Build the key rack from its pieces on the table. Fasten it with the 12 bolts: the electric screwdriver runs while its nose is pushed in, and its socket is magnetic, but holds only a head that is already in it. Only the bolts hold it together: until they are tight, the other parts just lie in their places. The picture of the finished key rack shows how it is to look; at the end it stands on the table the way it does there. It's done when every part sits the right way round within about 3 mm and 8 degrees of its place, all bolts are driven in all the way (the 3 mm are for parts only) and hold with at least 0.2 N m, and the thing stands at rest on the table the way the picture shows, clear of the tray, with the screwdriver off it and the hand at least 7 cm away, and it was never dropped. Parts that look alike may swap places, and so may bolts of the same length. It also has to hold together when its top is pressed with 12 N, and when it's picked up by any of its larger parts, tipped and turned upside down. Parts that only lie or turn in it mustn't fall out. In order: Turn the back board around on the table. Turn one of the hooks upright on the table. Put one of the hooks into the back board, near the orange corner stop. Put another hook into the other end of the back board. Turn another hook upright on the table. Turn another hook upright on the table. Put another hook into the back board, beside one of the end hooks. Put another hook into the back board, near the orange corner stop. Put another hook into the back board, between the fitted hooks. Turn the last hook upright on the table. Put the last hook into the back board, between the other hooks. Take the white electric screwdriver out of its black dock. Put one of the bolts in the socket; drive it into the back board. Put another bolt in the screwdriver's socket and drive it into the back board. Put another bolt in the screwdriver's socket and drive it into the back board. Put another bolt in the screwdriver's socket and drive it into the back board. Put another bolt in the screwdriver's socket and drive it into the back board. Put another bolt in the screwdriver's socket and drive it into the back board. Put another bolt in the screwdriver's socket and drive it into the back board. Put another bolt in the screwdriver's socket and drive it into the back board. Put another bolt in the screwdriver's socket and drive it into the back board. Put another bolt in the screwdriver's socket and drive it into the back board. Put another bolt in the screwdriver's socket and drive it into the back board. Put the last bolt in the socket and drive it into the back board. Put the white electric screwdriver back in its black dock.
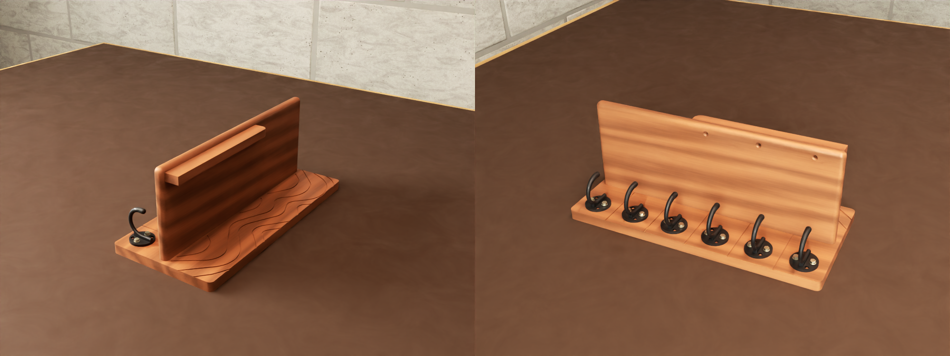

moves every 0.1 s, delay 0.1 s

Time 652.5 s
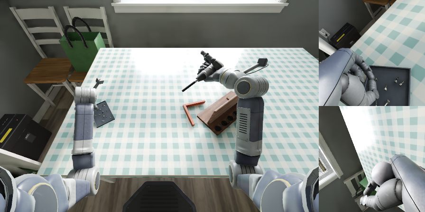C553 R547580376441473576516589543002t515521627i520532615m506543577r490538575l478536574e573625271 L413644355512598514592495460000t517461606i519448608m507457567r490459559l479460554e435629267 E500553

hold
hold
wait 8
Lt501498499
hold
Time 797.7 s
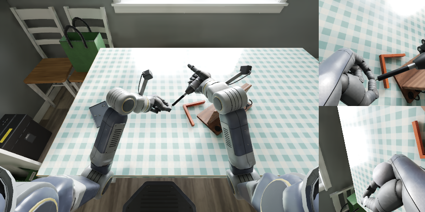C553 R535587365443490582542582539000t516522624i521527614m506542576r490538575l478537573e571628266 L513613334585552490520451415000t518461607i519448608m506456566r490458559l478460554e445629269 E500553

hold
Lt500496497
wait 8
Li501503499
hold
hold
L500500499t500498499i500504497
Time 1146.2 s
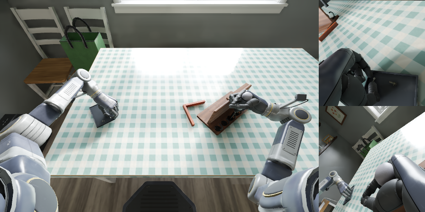C553 R573606338401507485485498599000t516521624i521527614m506540575r490538574l478537573e586625258 L437649345503598481407509536003t517466606i518440608m506457574r491460565l478461559e401591295 E500553

hold
hold
hold
R500504501
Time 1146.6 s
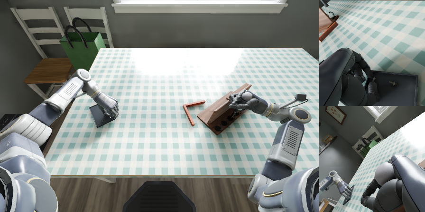C553 R573606338401507485485498599000t516521624i521527614m506540575r490538574l478537573e586625258 L437649345503598481407509536003t517466606i518440608m506457574r491460565l478461559e401591295 E500553

R501503501 Li499496502
hold
R501503500
hold
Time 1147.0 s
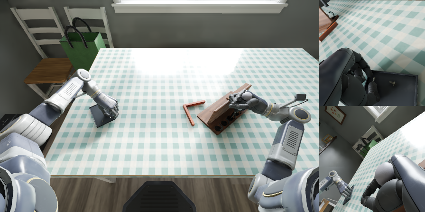C553 R573606338401507485485498599000t516521624i521527614m506540575r490538574l478537573e586624258 L437649345503598481407509535003t517466606i518439608m506457574r491460565l478461559e401591295 E500553

hold
Li499497503
Ri503486488
R501504500
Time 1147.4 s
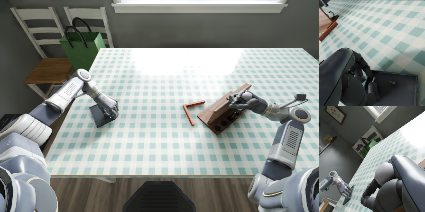C553 R573606338401507485485498599000t516521624i521527614m506540575r490538574l478537573e586624258 L437649345502598481407509535003t517466606i518439607m506457574r491460565l478461559e401591295 E500553

Ri503486487
hold
hold
Rt508526492 Lt500496500i500503502
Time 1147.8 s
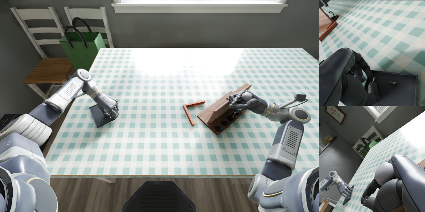C553 R573606338401507485485498599000t516522624i521527614m506540575r490538574l478537573e586624258 L437649345503598481407509536003t517466606i518439607m506457574r491460565l478461559e401591295 E500553

R501504500 L500503499i500504501
L500502499i500505500
R500504500 Lt500498500i500505500
Li500505500
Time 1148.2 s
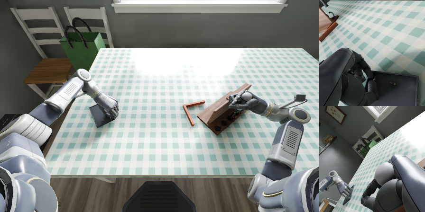C553 R573606338401506485485498599000t516522624i521527614m506540575r490538574l478537573e585625258 L437649345503598481407509536000t517463606i518442608m506457574r491460565l478461559e401591295 E500553

Li500505500
Lt500498501
Lt500497501i500502500
Lt500501500i500501499
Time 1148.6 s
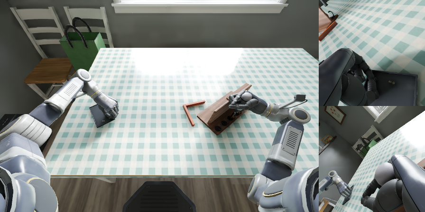C553 R573607338401507485485498599000t516522624i521527614m506540575r490538574l478537573e585625257 L437649345502598481407509536000t517461606i519448608m506457574r491460565l478461559e401591294 E500553

R501500499500499501500 Lt501499498i501504497m500500499r500500499l501500499
R501498498500498501500m500500495 Lm500500497r500500497l501500497
R501497498500497501500 L500497499t501498499
R501497498500496501500 L500494499m500500497r500500497l500500498
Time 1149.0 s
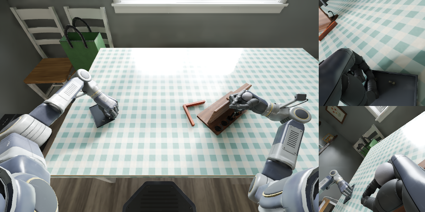C553 R573606337402507484483498599000t516521624i521527614m506540575r490538574l478537573e586624258 L437649345502598481407509536000t518461606i519448608m506457573r491460564l479461558e401591294 E500553

R500497498 L500491499t500497499m500500497r499500497l500500498
R500496499 L500490499m500500497
R500494499 L499489499m500500497r500499498l500499498
R499494499 L499490498m500499498
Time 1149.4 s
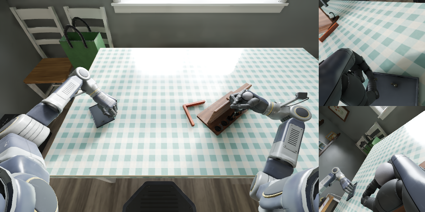C553 R573605337402505480480499598000t516521624i521527614m506540575r490538574l478537572e587623258 L436646345502598481407509536000t518461606i519448608m507457569r490460560l479461555e400590293 E500553

L500494499
L500498499
R500499499
hold
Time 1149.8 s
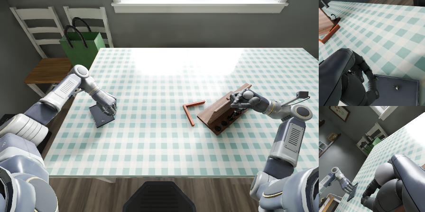C553 R573604337402505480480498598000t516521624i521527614m506540575r490538574l478537572e587623259 L436644345502598481407509536000t518461606i519448608m507456567r490459559l479460554e399589293 E500553

hold
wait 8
Li500503499
hold
hold
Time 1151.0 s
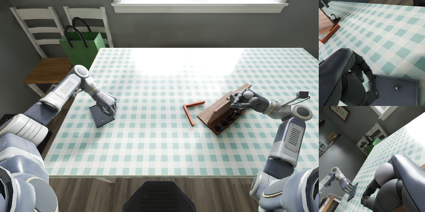C553 R573604337402505480480498598000t516521624i521527614m506540575r490538574l478537572e587623259 L436644344502598481407509536000t518461606i519448608m507456567r490459559l479460554e399589293 E500553

hold
hold
Lt500497498
hold
hold
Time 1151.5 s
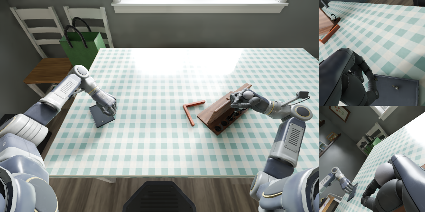C553 R573604337402505480480498598000t516521624i521527614m506540575r490538574l478537572e587623259 L436644344502598481407509536000t518461606i519448608m507456567r490459559l479460554e399589293 E500553

hold
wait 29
Lt499497498
hold
hold
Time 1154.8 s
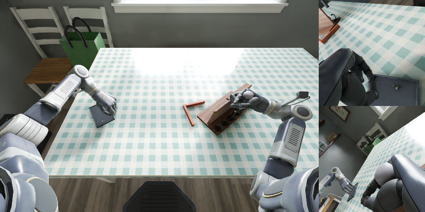C553 R573604337402505480480498598000t516521624i521527614m506540575r490538574l478537572e587623259 L436644344502598481407509536000t517461606i519448608m507456567r490459559l479460554e399589293 E500553

hold
hold
hold
Lt501497498
hold
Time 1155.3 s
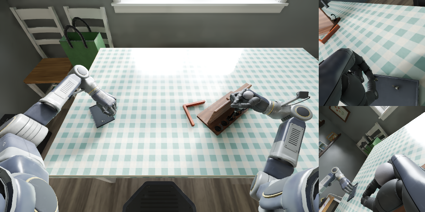C553 R573604337402505480480498598000t516521624i521527614m506540575r490538574l478537572e587623259 L436644344502598481407509536000t517461606i519448608m507456567r490459559l479460554e399589293 E500553

hold
hold
R500496499 L500497499
R499490498 L500492499
R499483497 L503488498499497502500
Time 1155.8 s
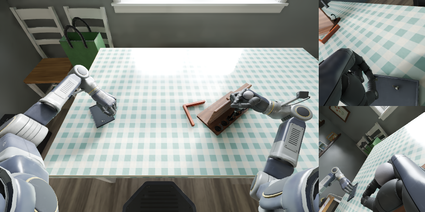C553 R573603337402505480480498598000t516521624i521527614m506540575r490538574l478537572e587623259 L436643344502598481407509536000t517461606i519448608m507456567r490459559l479460554e399589293 E500553

R500476496500500499500 L509486497498489505500e493496496
R501473493499501499500t509527492 L516486496496483508500
R503474489497503500500 L522487496494479509500
R500476489493506501500e501502490 L525488496493477509500
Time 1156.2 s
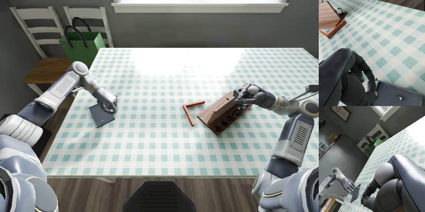C553 R573594335402505481480499598000t516521624i521527614m506540575r490538574l478537572e589622259 L440638344498597477402503522000t517461606i519448608m507456567r490459559l479460554e396588291 E500553

R487475498487511503500 L524489495492476509500
R476474509483515504500 L523491494491476509500e498496500
R472476517482516506500 L523492495490476508500
R473480521482516507500 L524493496489476507500
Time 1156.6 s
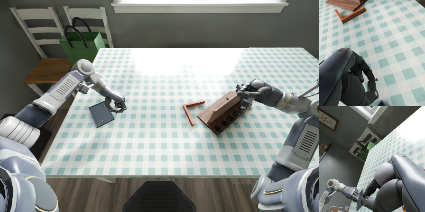C553 R568584335400499496495516599000t516521624i521527614m506540575r490538574l478537572e586624255 L451633342494593464401489487000t517461606i519448608m507456567r490459559l479460554e395588290 E500553

R474485522483516508500 L524493496489476506500
R475490522485516508500 L524493495489476505500
R476492520486515509500 L524494495488476503500e502498503
R475493518486515510500 L524494495488476502500
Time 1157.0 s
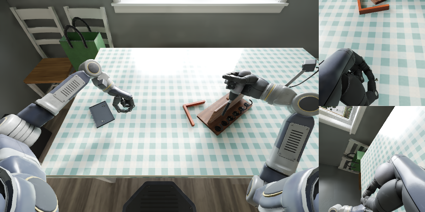C553 R557577346403489521514541590000t516521624i521527614m506540575r490538574l478537572e583626256 L462630339501585448414475456000t517461606i519448608m507456567r490459559l479460554e396587291 E500553

R475496517487514510500 L524493494488476502500
R475499517488513510500 L525494492487477501500
R475502516489513509500 L526495491487476499500
R473504515491512509500e493502508 L525496491487476498500e499506496
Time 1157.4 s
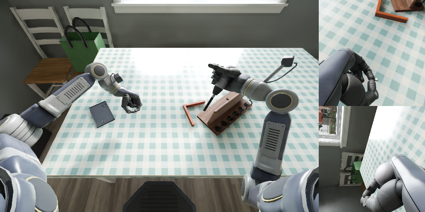C553 R547575355412480543524560576000t516521624i521527614m506540575r490538574l478537572e580627259 L473627336520575436434462435000t517461606i519448608m507456567r490459559l479460554e397588292 E500553

R472505516492510508500 L523495492488476497500
R473505517493508507500 L523493494488476496500
R475506515496505505500 L526492494488476495500
R478507510498503502500 L527491494489476494500
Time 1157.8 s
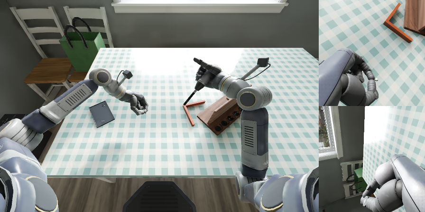C553 R536577364422475558526571565000t516521624i521527614m506540575r490538574l478537572e576627263 L485624333546561435458451424000t517461606i519449608m507456567r490459559l479460554e397591289 E500553

R485508502 L527491494490476493500e500509493
R491507496 L527492494490476492500
R496504495499500500500 L527492494490476491500
L528490496492478491500
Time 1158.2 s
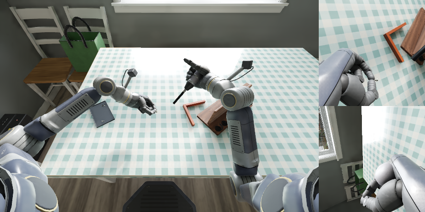C553 R529580366424474560526573564000t516521624i521527614m506540575r490538574l478537572e573628263 L496621332570547446478442421000t517461606i519449608m507456567r490459559l479460554e397595286 E500553

R500499499498500500500 L527488499494482492500
Rt508527492 L524488503496487494500e509502508
L517490505498493497500
L510492504
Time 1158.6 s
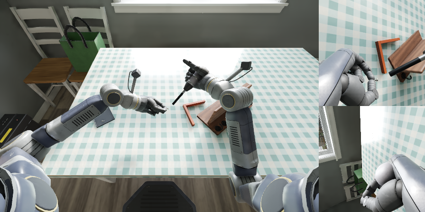C553 R528581366425475561526574563000t516521624i521527614m506540575r490538574l478537572e573628263 L510615332589532467495435424000t517461606i519449608m507456567r490459559l479460554e400599286 E500553

hold
L500498500
L499499499
hold
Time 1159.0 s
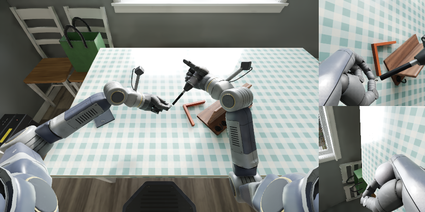C553 R528581366425475561526574563000t516521624i521527614m506540575r490538574l478537572e573628263 L513613334590531468496435425000t517461606i519449608m507456567r490459559l479460554e401598288 E500553

hold
Lt501497499
hold
hold
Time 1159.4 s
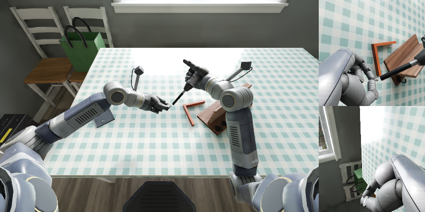C553 R528581366424475561526574563000t516521624i521527614m506540575r490538574l478537572e573628263 L512613334590531468496435425000t517461606i519449608m507456567r490459559l479460554e401598288 E500553

hold
hold
Lt501497498
hold
hold
